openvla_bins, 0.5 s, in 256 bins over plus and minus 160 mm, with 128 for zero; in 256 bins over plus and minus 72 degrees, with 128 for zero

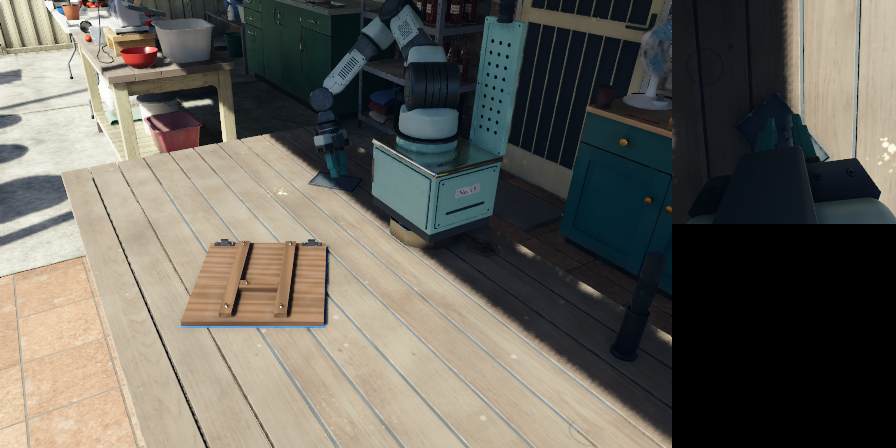R 9 -160 1656, 23 95 20, -78 30 -54, 24. Camera 729, 0 -87 -49

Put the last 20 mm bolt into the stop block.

130 139 139 129 127 128 65
